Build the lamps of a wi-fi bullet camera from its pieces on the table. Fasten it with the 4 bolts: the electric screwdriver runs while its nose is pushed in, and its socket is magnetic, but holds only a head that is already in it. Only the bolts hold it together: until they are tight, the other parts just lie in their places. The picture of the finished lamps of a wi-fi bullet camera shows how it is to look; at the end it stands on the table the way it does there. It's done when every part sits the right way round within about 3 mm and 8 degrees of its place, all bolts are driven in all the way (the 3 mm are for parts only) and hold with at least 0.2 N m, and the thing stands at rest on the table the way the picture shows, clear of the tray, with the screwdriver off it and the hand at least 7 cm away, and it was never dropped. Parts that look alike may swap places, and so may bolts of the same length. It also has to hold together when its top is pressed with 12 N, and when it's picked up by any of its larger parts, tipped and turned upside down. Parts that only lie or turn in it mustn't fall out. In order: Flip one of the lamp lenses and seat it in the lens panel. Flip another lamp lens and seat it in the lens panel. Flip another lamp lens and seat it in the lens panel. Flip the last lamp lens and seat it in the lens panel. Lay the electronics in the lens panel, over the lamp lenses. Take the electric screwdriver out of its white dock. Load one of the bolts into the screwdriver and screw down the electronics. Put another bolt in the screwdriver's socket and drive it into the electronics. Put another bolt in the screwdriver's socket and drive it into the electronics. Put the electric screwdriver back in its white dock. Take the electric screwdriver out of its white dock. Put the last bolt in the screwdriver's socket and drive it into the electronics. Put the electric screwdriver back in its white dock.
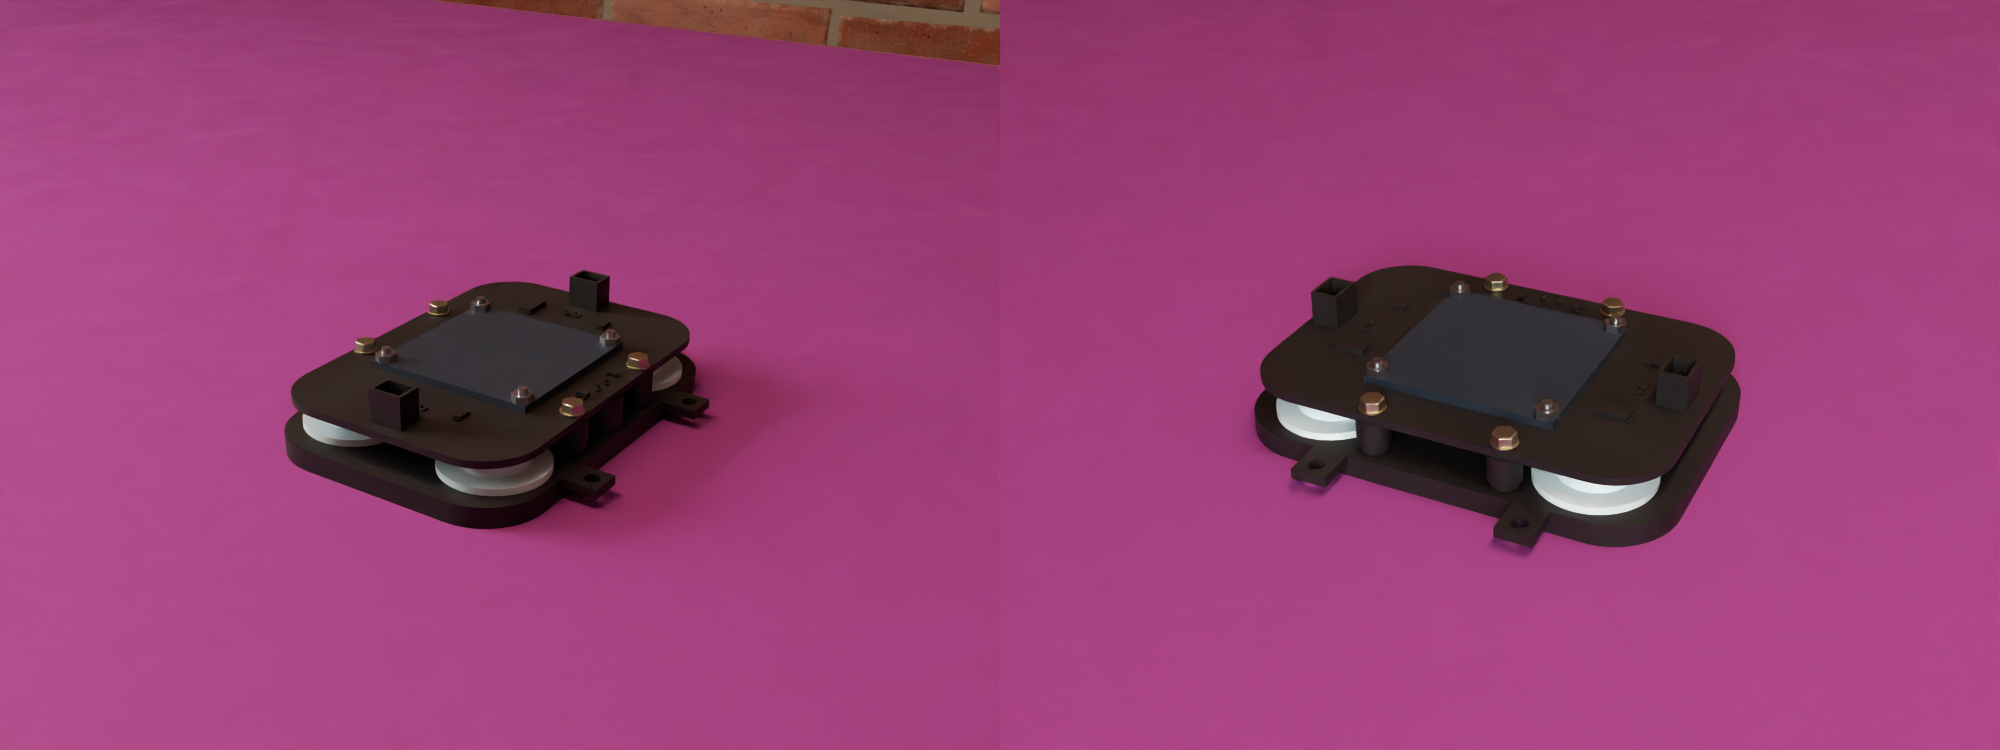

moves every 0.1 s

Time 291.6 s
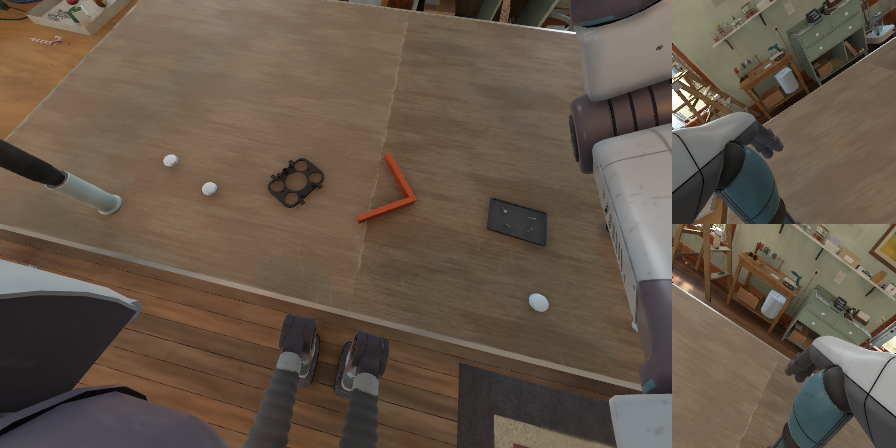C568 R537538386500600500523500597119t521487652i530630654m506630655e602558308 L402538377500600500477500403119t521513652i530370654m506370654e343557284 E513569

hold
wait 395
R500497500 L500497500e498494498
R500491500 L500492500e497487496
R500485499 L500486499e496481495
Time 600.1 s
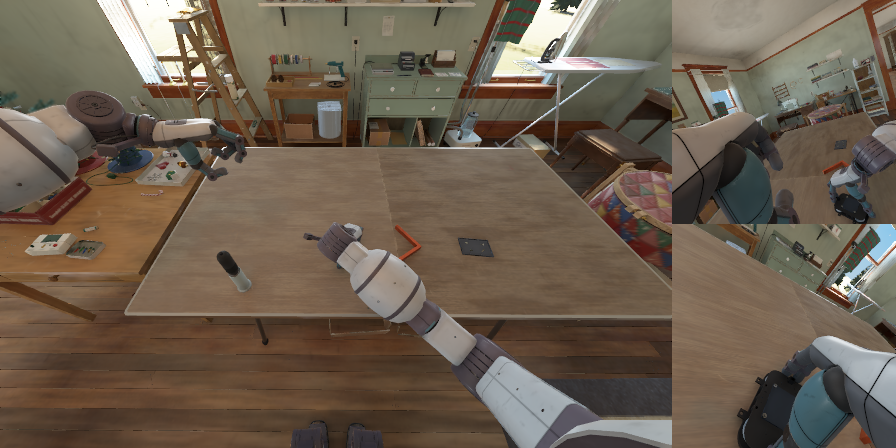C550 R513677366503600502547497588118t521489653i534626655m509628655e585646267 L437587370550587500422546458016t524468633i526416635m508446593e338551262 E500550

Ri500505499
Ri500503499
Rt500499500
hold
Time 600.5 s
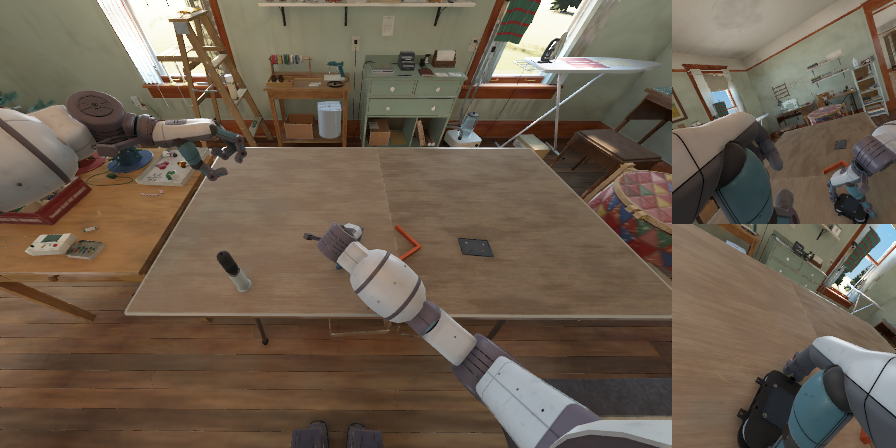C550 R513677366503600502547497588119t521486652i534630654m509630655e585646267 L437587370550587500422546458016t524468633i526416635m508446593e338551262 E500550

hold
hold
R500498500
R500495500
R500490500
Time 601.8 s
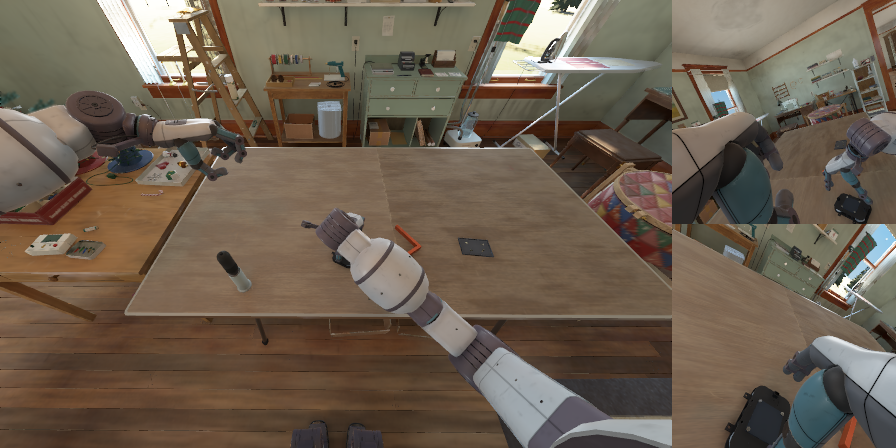C550 R513663366503600503547496588119t521486652i534630654m509630655e585644271 L437587370550587500422546458016t524468633i526416635m508446593e338551262 E500550

hold
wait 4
Lt512494503i501497500m500499503
Lt542474501i503492498m499494515
Lt557452489i505487496m498476531
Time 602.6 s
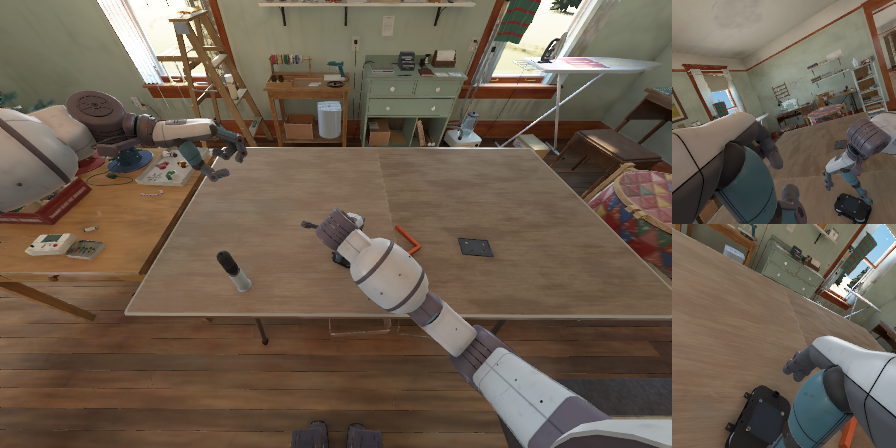C550 R513663366503600502547496588119t521486652i534630654m509630655e585644271 L437587370550587500422546458011t542460637i527413634m508444599e338551262 E500550

Lt547436471i504491496m499458536
Lt516439463i504491497m500460526
Lt501461472m500475511
Lt497485488m500488503
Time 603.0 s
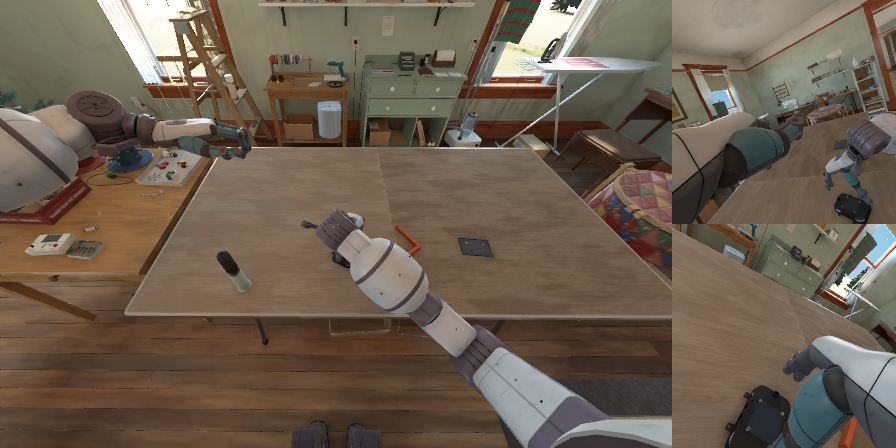C550 R513663366503600502547496588119t521486652i534630654m509630655e585644271 L437587370550587500422546458000t587388601i532400630m507400637e338551262 E500550

Lt496494498
Lt497497499
Ri499500500m500498500 Lt497498500
Ri496500500m498479498
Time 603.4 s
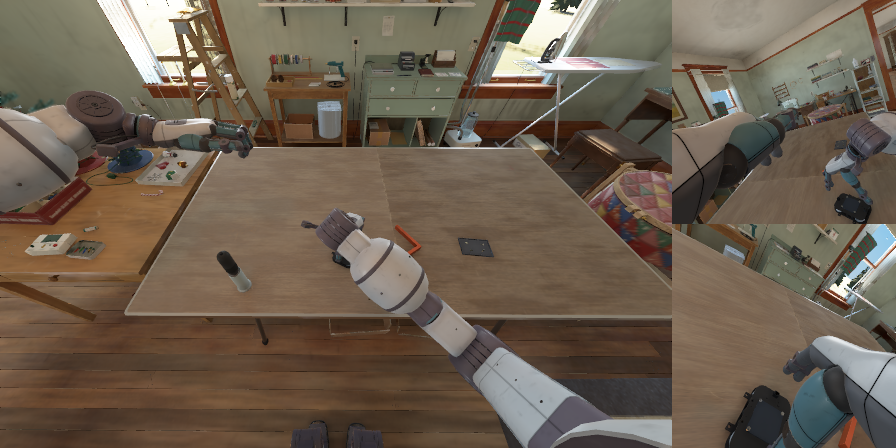C550 R513663366503600502547496588119t521486652i534630654m509630655e585644271 L437587370550587500422546458000t584382598i533399630m507395637e338551262 E500550

Ri492500499m497442479
Ri491500499m499433451
Ri492500499m502455445
Rm502484464
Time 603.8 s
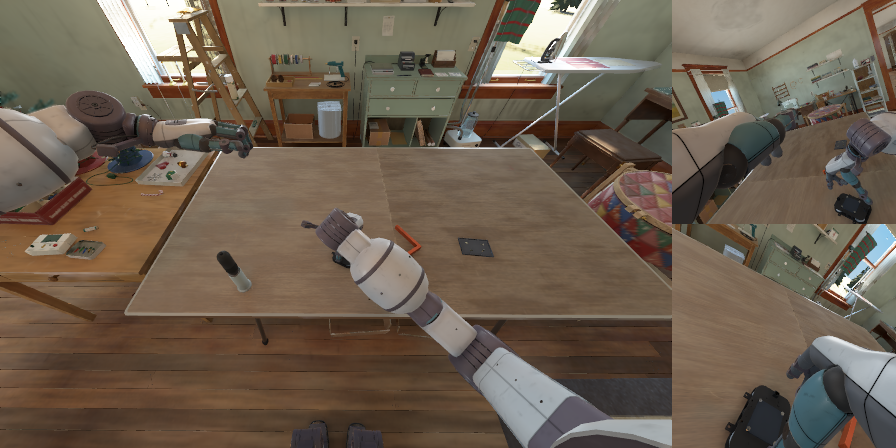C550 R513663366503600503547496588085t521486652i523626654m508558608e585644271 L437587370550587500422546458000t583382599i533399630m507395637e338551262 E500550

hold
Rm500499495
Ri500503499
hold
hold
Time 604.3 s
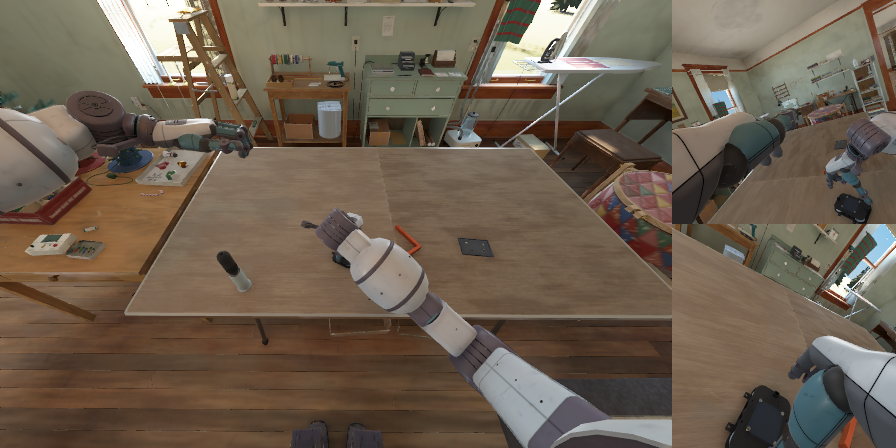C550 R513663366503600502547496588085t521486652i521627653m508554593e585644271 L437587370550587500422546458000t583382599i533399630m507395637e338551262 E500550

hold
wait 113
Le501510500
Le502517500
R500500500 Le503518500
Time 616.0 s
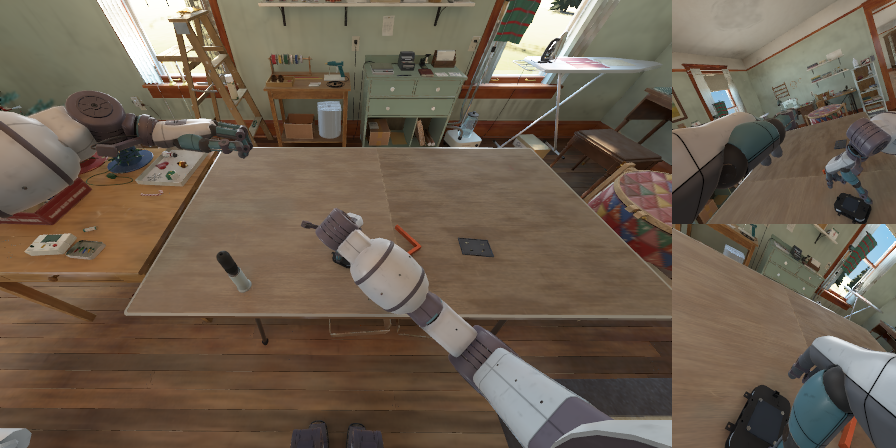C550 R513663366503600502547497588085t521486652i521627653m508554593e585644271 L437587370550587500422545458000t583382599i533399630m507395637e338555262 E500550

Le503516500
Le503517501
Le504519501
Le504519501
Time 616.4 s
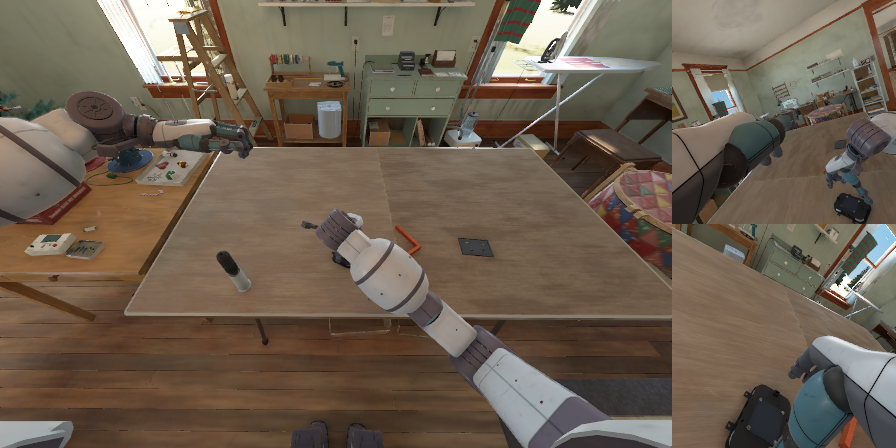C550 R513663366503600503547496588085t521486652i521627653m508554593e585644271 L437587370550586500422546458000t583382599i533399630m507395637e339563262 E500550

Le505519501
Le506522502
Le507522502
Le508523502
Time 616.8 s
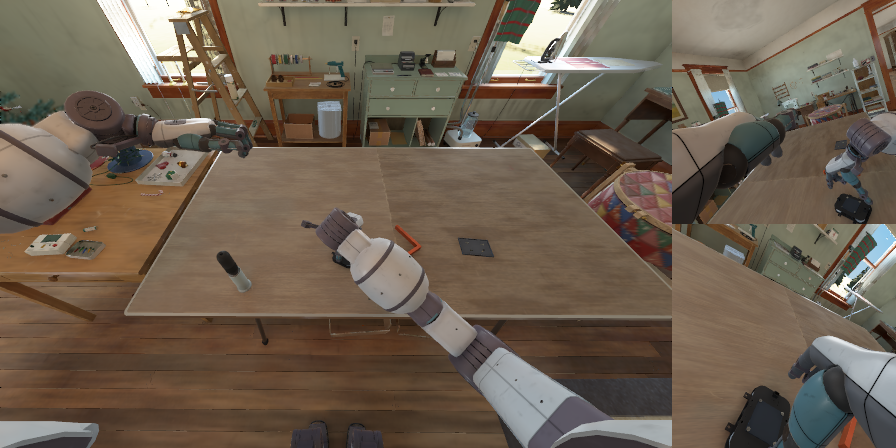C550 R513663366503600502547497588085t521486652i521627653m508554593e585644271 L437587370550586500422546458000t583382599i533399630m507395637e341571262 E500550

Le509524503
Le510525503
Le512527504
Le514527504
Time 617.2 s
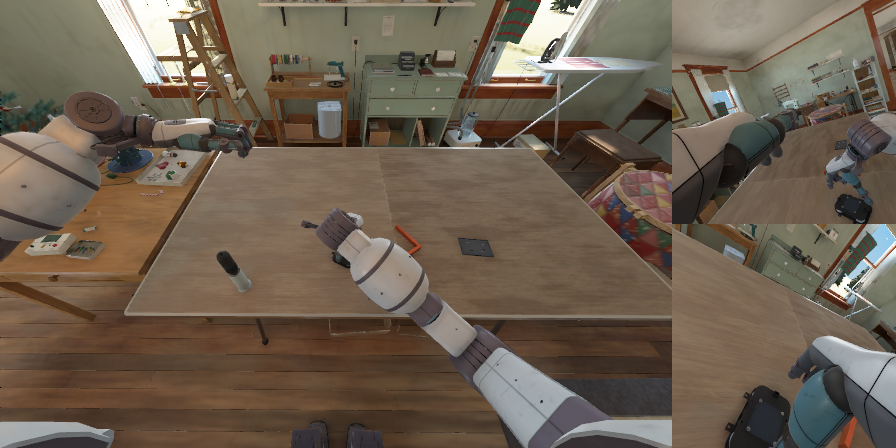C550 R513663366503600503547496588085t521486652i521627653m508554593e585644271 L437587370550586500422546458000t583382599i533399630m507395637e346582263 E500550

Le515528505
Le517529506
Le519530508
Le521529508
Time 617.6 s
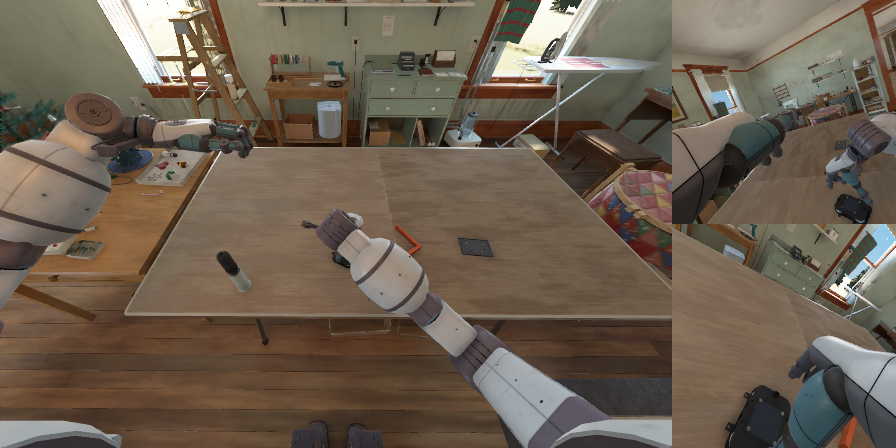C550 R513663366503600503547496588085t521486652i521627653m508554593e585644271 L437587370550587501422546458000t583382599i533399630m507395637e351593265 E500550

Le528537511
Le527534510
hold
hold
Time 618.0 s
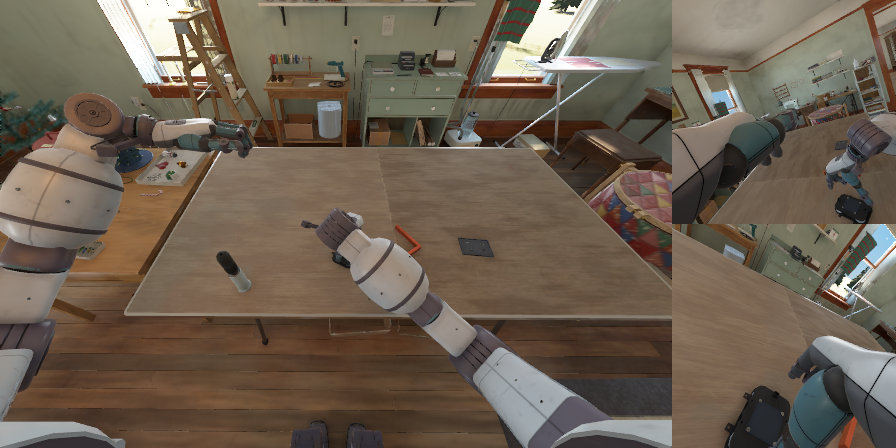C550 R513663366503600503547496588085t521486652i521627653m508554593e584644271 L437587370550586500422546458000t583382599i533399630m507395637e361605267 E500550

hold
hold
hold
hold
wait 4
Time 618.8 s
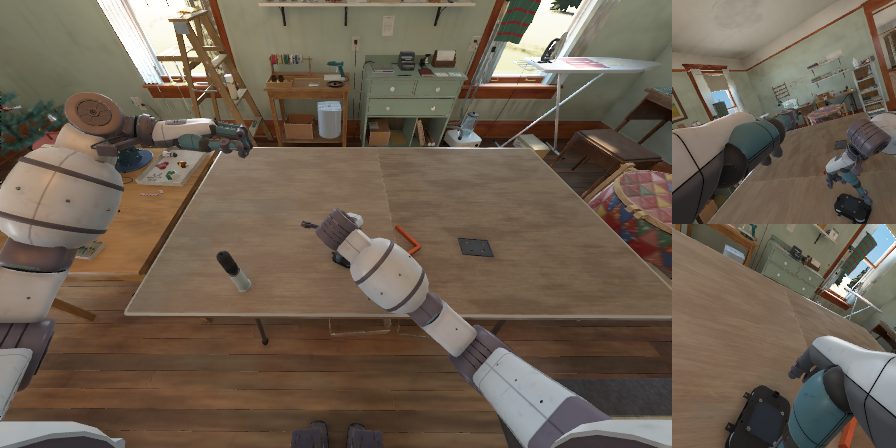C550 R513663366503600502547496588085t521486652i521627653m508554593e585644271 L437587370550586500422546458000t583382599i533399630m507395637e361605268 E500550

hold
Rt500506501i500499500
Rt500509501i500495501 L500501500499500500500
Rt500511501i500493501 L499502499
Rt500510500i500494499 L497506497497499498500
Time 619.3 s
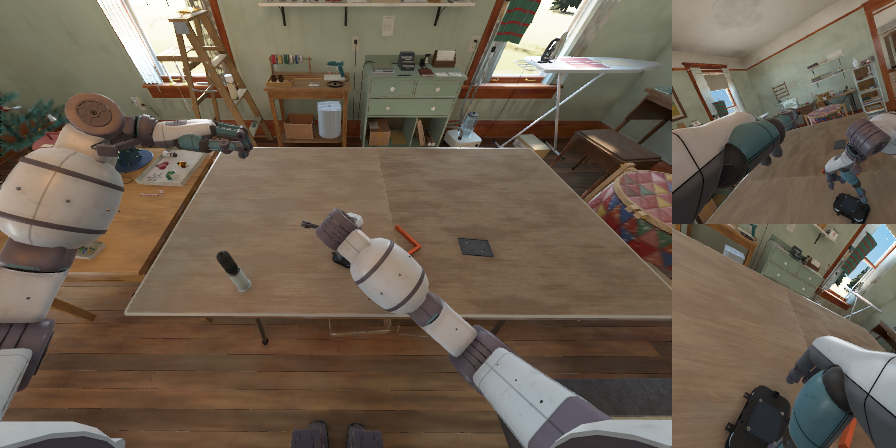C550 R513663366503600502547497588068t521497653i522616656m508554593e585644271 L437588370550586499422545457000t583382599i533399630m507395637e361605268 E500550

Rt500510500i500495498 L495510495494498495500
Rt500510500i500496498 L491516493490497493500
Rt500510500i500495500 L488520491487496492500
Rt501510495i500492500 L486523490486496491500
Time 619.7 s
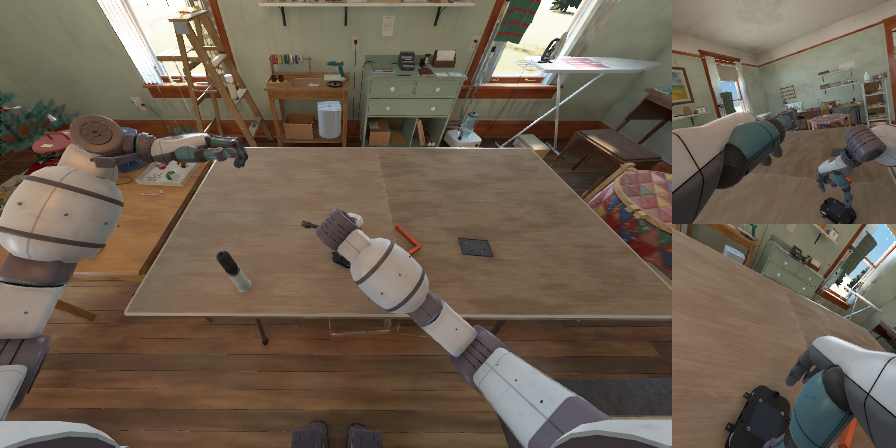C550 R513663366503600502547497588052t521510653i522610655m508554593e585644271 L433595366560580489429545446000t583382599i533399630m507395637e360608262 E500550

Rt502511488i500490495 L487523490485496490500
Rt502510485i501490490 L487523491485495490500
Rt501506487i502491485 L487524491485496491500
Rt501506492i503491486 L486524489485496491500
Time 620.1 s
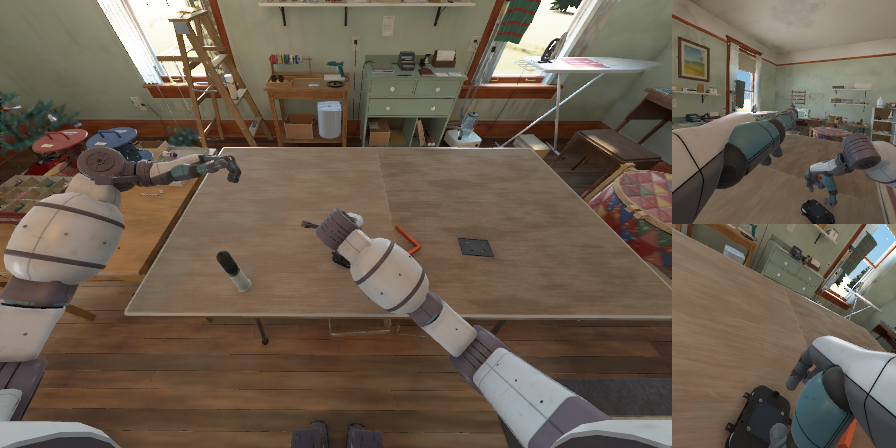C550 R513663366503600502547497588032t524522636i523595641m508554593e585644271 L428604361571566477440542432000t583382599i533399630m507395637e360613253 E500550

Rt500508495i502491491 L486523488485496490500
Rt500510498i501491497 L486524487485495490500
Rt500508499i501491499 L486525487485495491500
Ri501490500 L485526487485496491500
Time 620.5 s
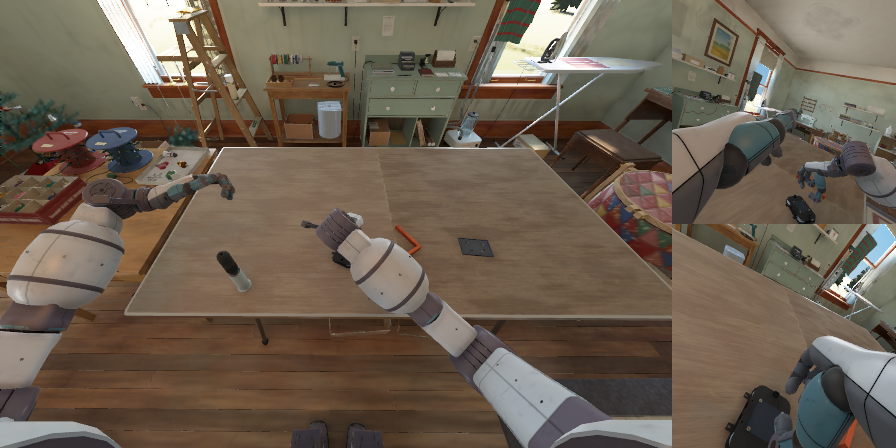C550 R513663366503600503547497588016t524533633i526583635m508554593e585644271 L422614356582549470451533420000t583382599i533399630m507395637e361617244 E500550

Rt500503500i501495500 L483526488485496490500
Rt500505500i501495500 L482527490485496490500
Rt500503500i500499500 L480527491485496490500
Rt501501499i501494498m500500498 L479526490485496491500
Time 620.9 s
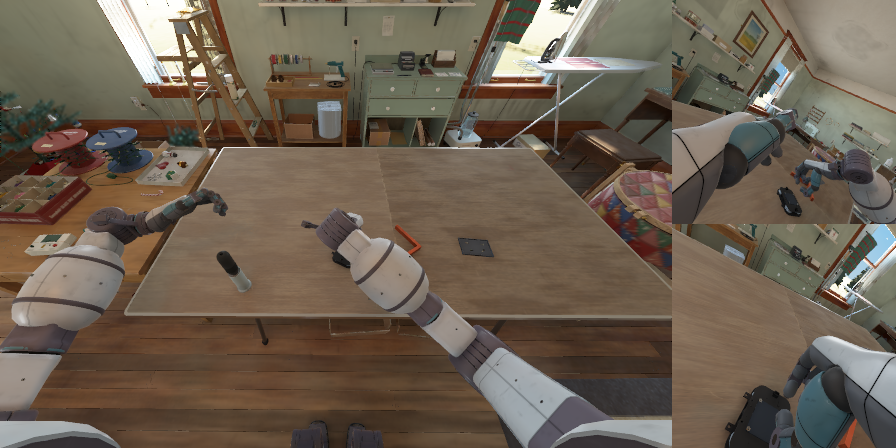C550 R513663366503600502547497588008t524537633i526578635m508554593e585644271 L414624351590528467460521411000t583382599i533399630m507395637e362621236 E500550

Rt501506496i502488495m500499496 L479526489485496491500
Rt501512494i503484493 L480525489485496491500
Rt501512495m500500496 L481525489485496490500
Rt499498504i498509505m500501503 L482524489486496491500
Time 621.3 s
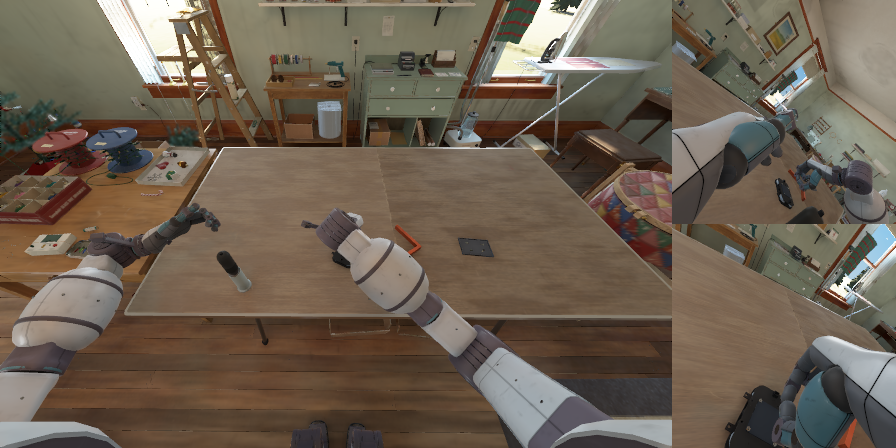C550 R513663366503600503547497588000t525547628i529563629m508554588e585644271 L406633347594510468467507406000t583382599i533399630m507395637e363623229 E500550

Rt499495504m500501505 L484524489486496491500
Rt499495504m500500503 L491520489488496492500
Rm500500502 L501516488491497494500e502502485
L509509491495499497500
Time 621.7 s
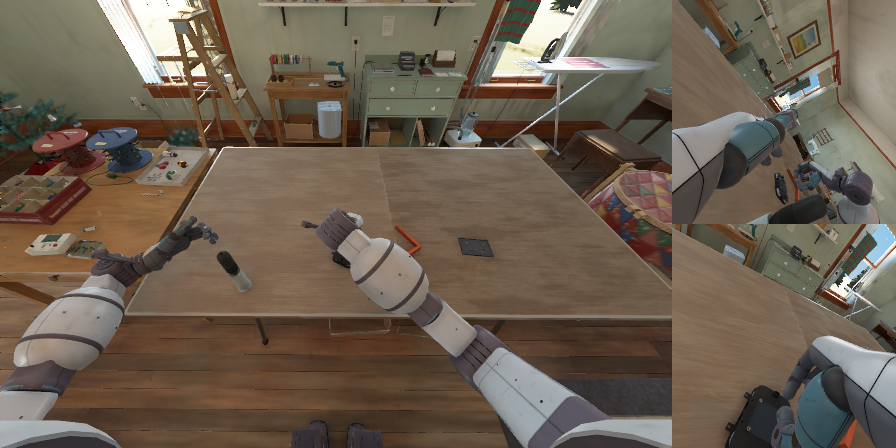C550 R513663367503600503547496588003t524541633i527575636m508554593e585644271 L403641342596493474473493404000t583382599i533399630m507395637e365625223 E500550

L513504494497500499500
L512502497
L507500498
L503499500
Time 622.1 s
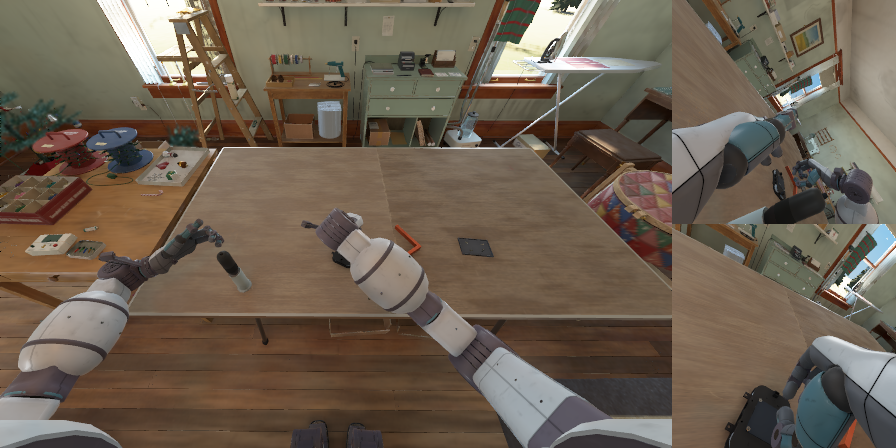C550 R513663366503600502547497588003t524541634i527575636m508554593e585644271 L407642341596492474473492404000t583382599i533399630m507395637e365626221 E500550

hold
L500500500
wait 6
L501500500
L502499500
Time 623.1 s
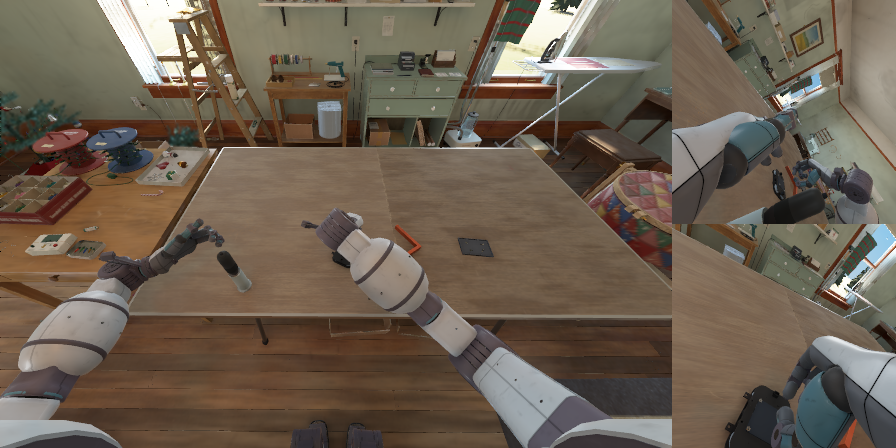C550 R513663366503600502547496588003t524541634i527575636m508554593e585644271 L408642341596492474473492404000t583382599i533399630m507395637e366626220 E500550

L506498499
L511497498
L518497496
L524496494
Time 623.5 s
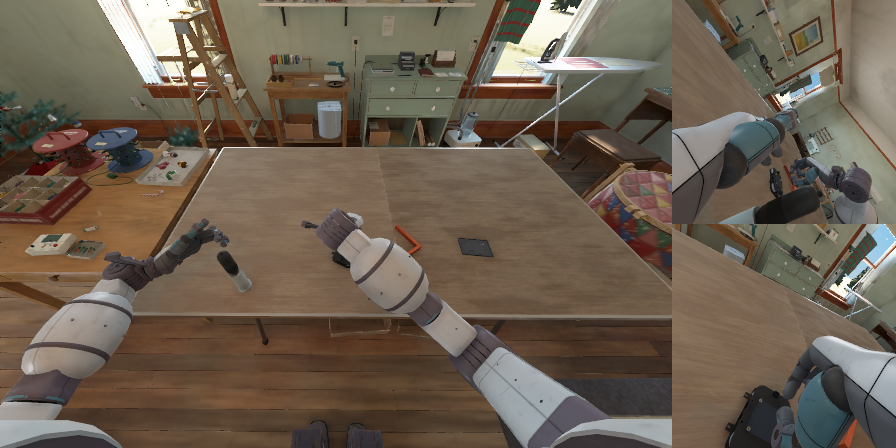C550 R513663366503600502547497588003t524541634i527575636m508554593e585644271 L414641339596492473473492404000t583382599i533399630m507395637e366626219 E500550

L527495492
L526495491e503502487
L525497490
L524499490
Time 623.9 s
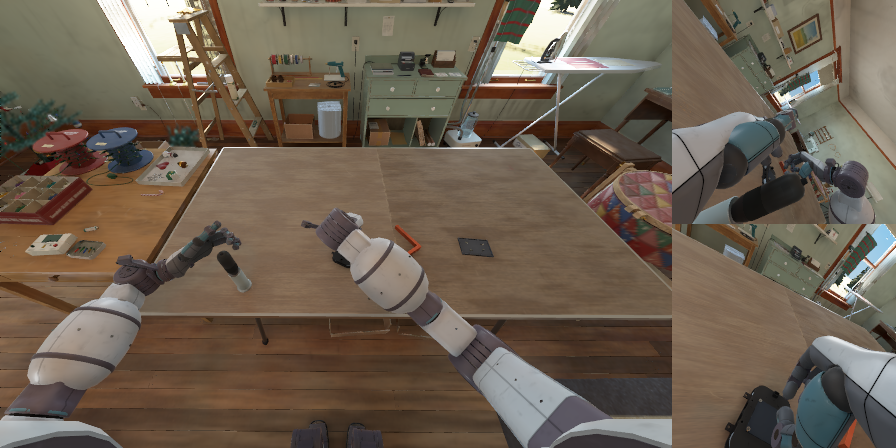C550 R513663367503600502547497588003t524541634i527575636m508554593e585644271 L425639336596492473473492404000t583382599i533399630m507395637e368628214 E500550

L523499490
L520499490
L516500488
L511500486e500499486
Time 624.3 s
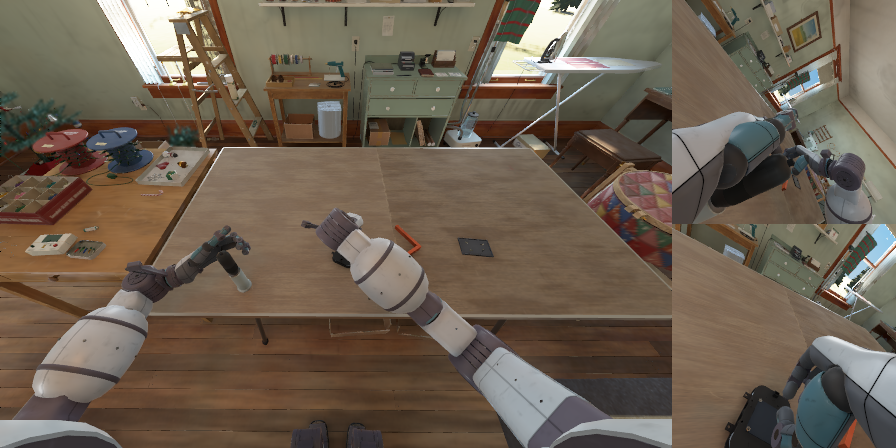C550 R513663366503600502547497588003t524541634i527575636m508554593e585644271 L433639331596492473473492404000t583382599i533399630m507395637e370629208 E500550

L506499486
L502498486
L501499487
L501500489
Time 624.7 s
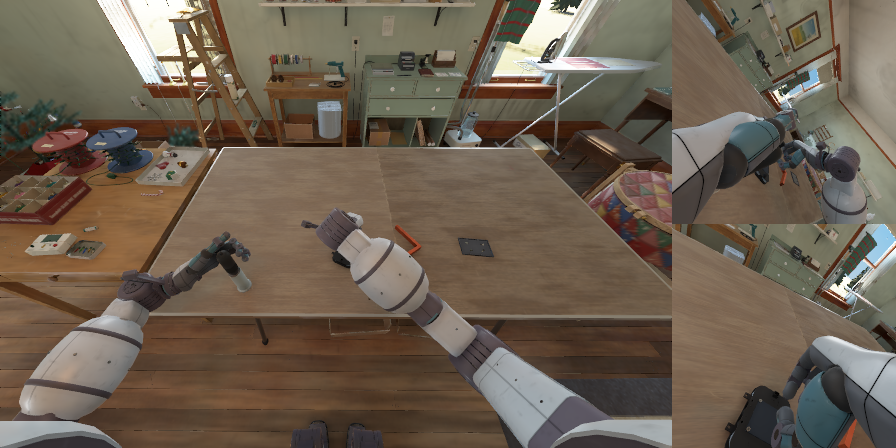C550 R513663366503600503547497588003t524541634i527575636m508554593e585644271 L434638325596492474473492404000t583382599i533399630m507395637e369628202 E500550

L500500493
L500500496
hold
L500500500
Li500505498m500506498
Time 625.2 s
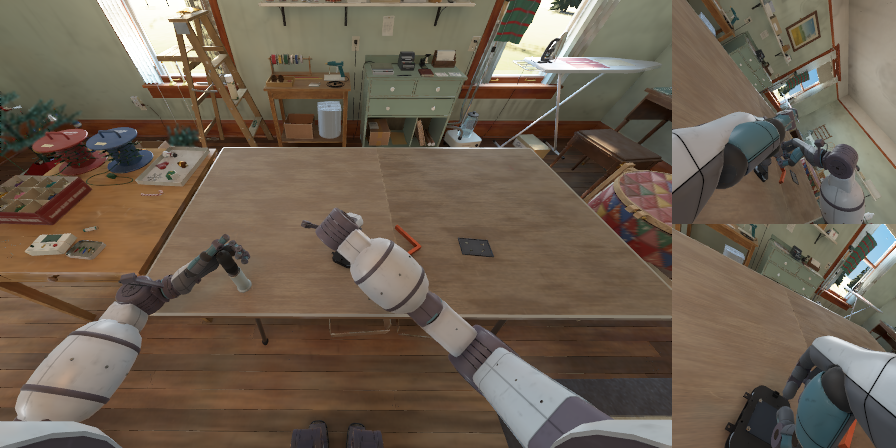C550 R513663366503600502547497588003t524541634i527575636m508554593e585644271 L434638323596492474473492404000t583382599i533399630m507395637e370627200 E500550

Li500516492m500518491
Li500516491m500517491
Li499514490m500516489
Li499512489m500513488
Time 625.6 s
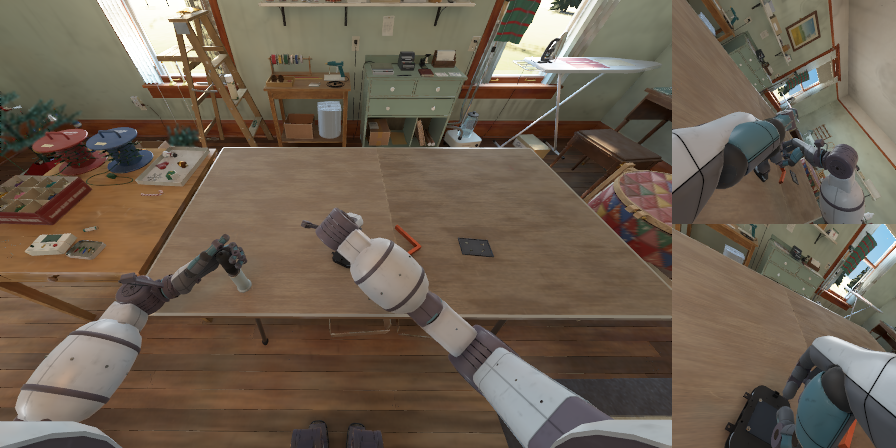C550 R513663366503600502547496588003t524541634i527575636m508554593e585644271 L434638323596492474473492404000t583382599i532417620m507415627e369627200 E500550

Li500505496m500512487
Li500502498m500502498
Lt498499499i500502497m500502497
Lt496498499i500503497m500503497
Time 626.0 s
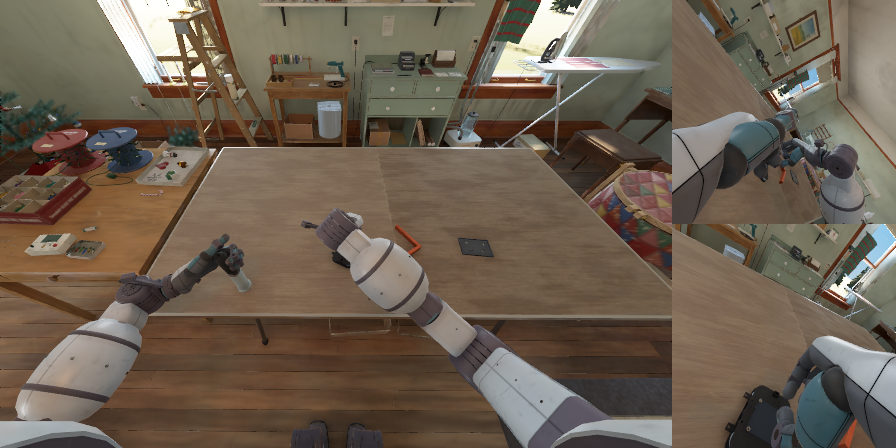C550 R513663366503600502547497588003t524541634i527575636m508554593e585644271 L434638323596492473473492404000t583382599i532423614m507423618e369627201 E500550

Lt495498499i500504496
Lt494497499i500504496m500504495
Lt494497499i500504496
Lt495498499i500503496m500503496
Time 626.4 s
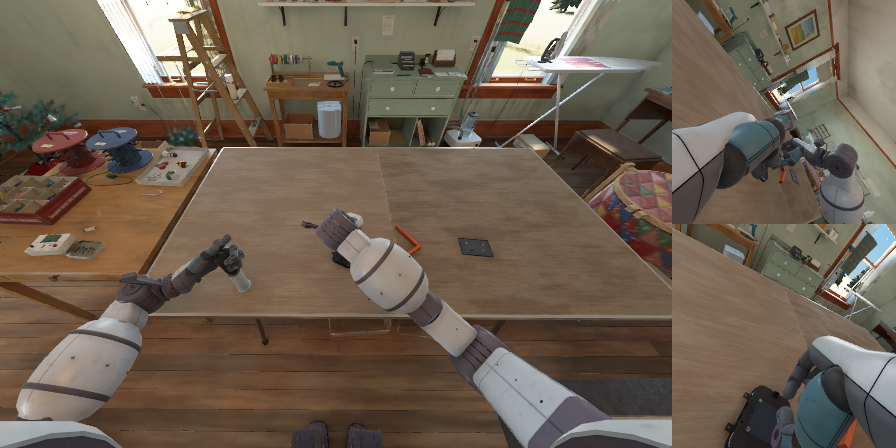C550 R513663366503600502547497588003t524541634i527575636m508554593e584644271 L434638323596492473472492404000t576379597i532427612m507427612e369627201 E500550

Lt496499499i500503496m500502496
Lm500502496
Lt498499500i500503497m501502496
Li500503497
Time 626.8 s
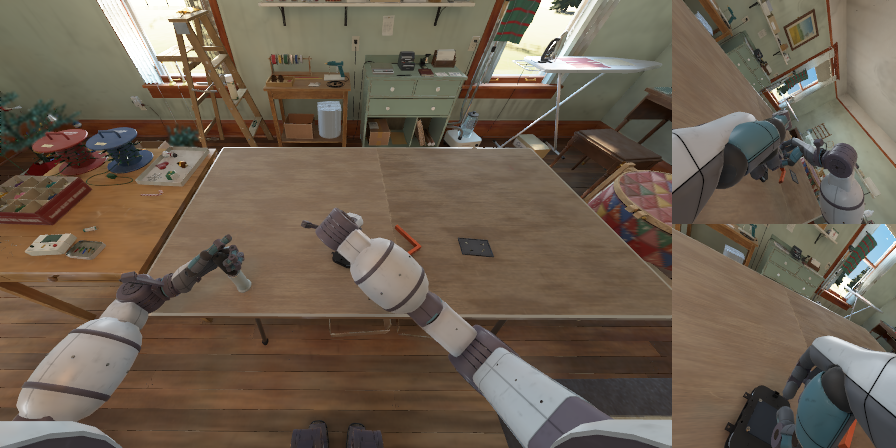C550 R513663366503600502547497588003t524541634i527575636m508554593e584644271 L434638323596493473472493404000t572377596i532430610m506429609e369627201 E500550

Li500503497m501502496
Li500503497m500502496
Li500503497
Li500502497m500502496
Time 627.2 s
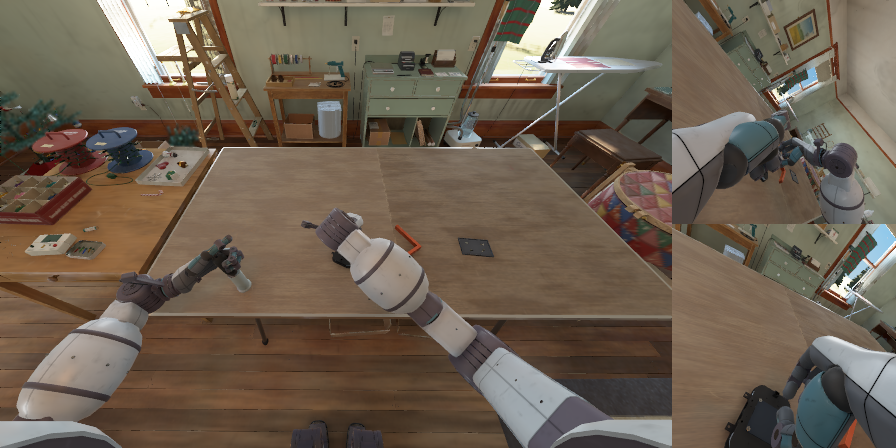C550 R513663366503600502547497588003t524541634i527575636m508554593e584644271 L434638323596493473472493404000t571377596i532433608m507431607e369627201 E500550

Li500502497
Lt503501500i500502496m500502496
Lt506503501
Lt509504502i500502496m500502496
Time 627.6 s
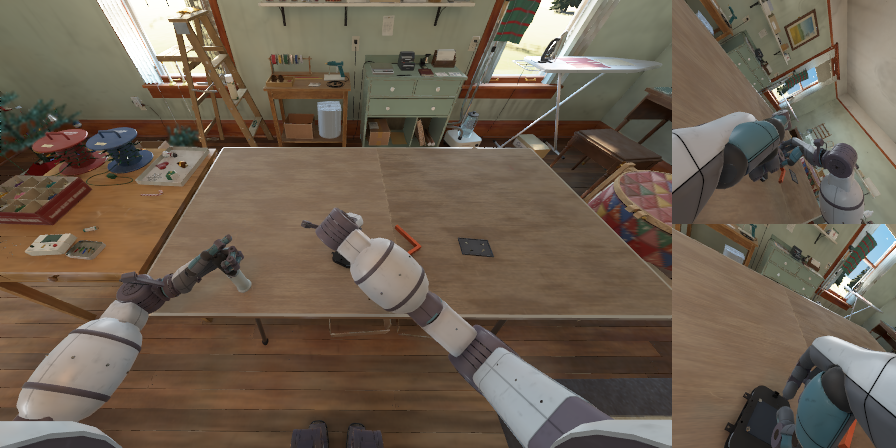C550 R513663366503600502547497588003t524541634i527575636m508554593e584644271 L434638323596492473472492404000t572377596i532435607m507433606e369627201 E500550

Lt508504501i500502496
Lm500502496
Lt502501500i500502496
Lt497498500m500502496
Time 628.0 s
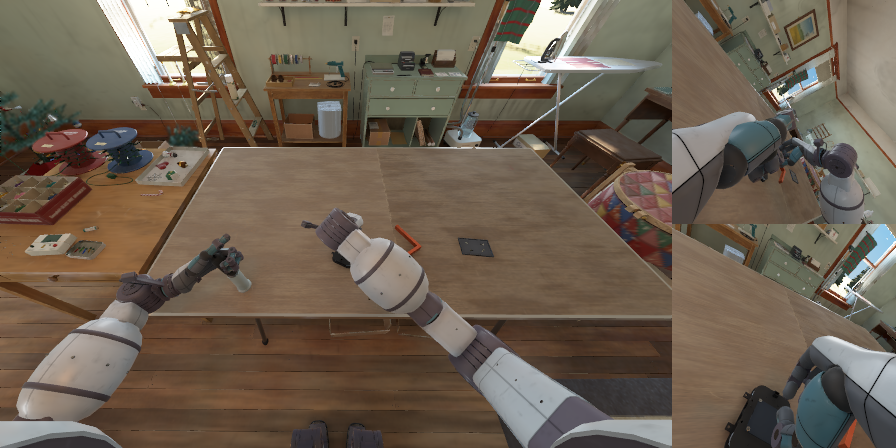C550 R513663366503600502547497588003t524541634i527575636m508554593e584644271 L434638323596493473472493404000t581382598i532437605m507435604e369627201 E500550

Lt494497499i500502496
Lt493497499m500502496
Lt498499500i500502496
Lt504502501
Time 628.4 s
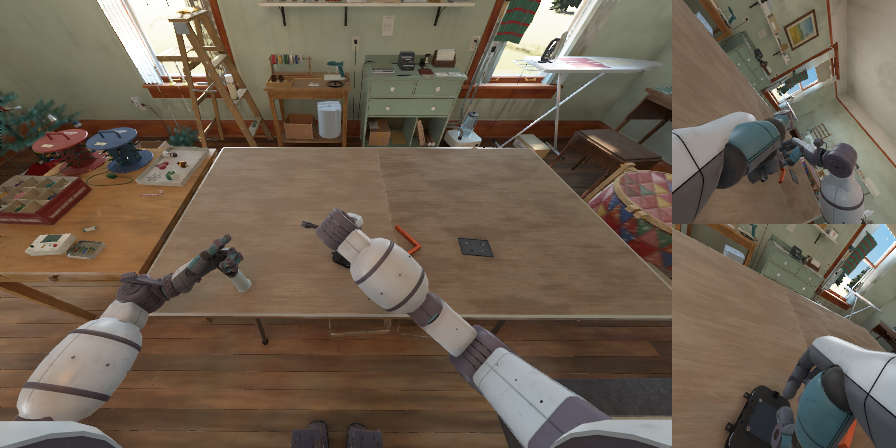C550 R513663366503600502547497588003t524541634i527575636m508554593e584644271 L434638323596493473472493404000t576379597i532439604m507437603e369627201 E500550

Lt507503501i500502496m500502496
hold
Li500502496
Lm500501496
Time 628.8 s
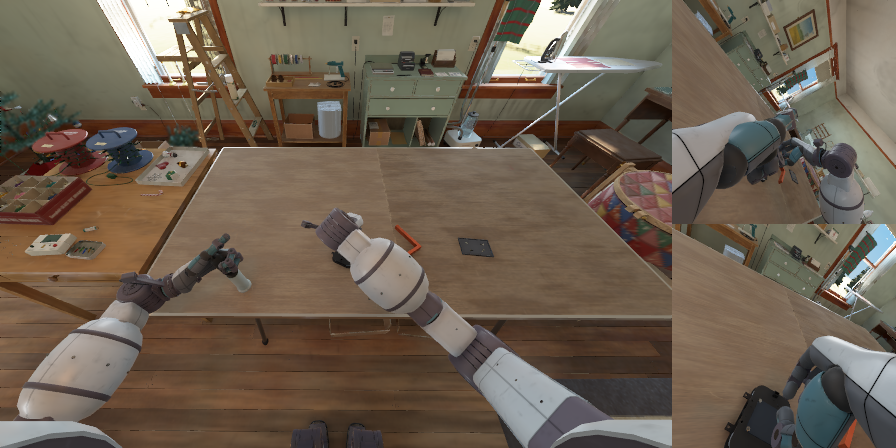C550 R513663366503600502547497588003t524541634i527575636m508554593e584644271 L434638323596493473472493404000t583382598i531440603m507438602e369627201 E500550

Li500502496m500501496
Lm500501496
Lm500501496
Li500502496m500501496
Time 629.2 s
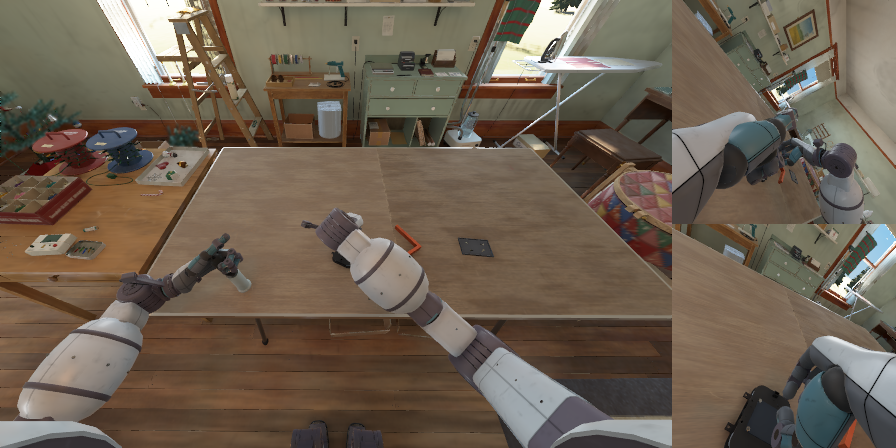C550 R513663366503600502547497588003t524541634i527575636m508554593e584644271 L434638323596492473472493404000t584382598i531442602m507439601e369627201 E500550

Lm500501496
Lm500501496
Lm500501496
Li500502496
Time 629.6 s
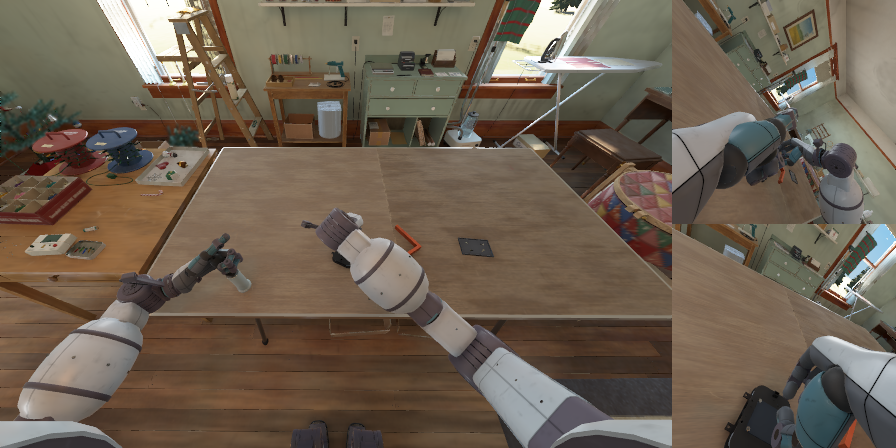C550 R513663366503600502547497588003t524541634i527575636m508554593e584644271 L434638323596492473472493404000t584382598i531442601m507440601e369628201 E500550

Lm500501496
Lm500501496
hold
Lm500501496
